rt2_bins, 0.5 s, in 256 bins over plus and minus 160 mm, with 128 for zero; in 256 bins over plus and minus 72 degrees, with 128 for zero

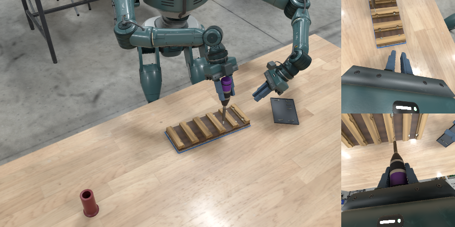R 584 49 182, 45 18 -88, -38 93 0, 36. L 511 212 81, -5 -64 -77, -99 15 -6, 14. Base. Camera 1403 -338 949, -70 16 -70, 22 98 1

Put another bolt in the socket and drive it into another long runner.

0 129 128 123 128 128 129 255 144 220 119 179 122 121 221 128 128 128
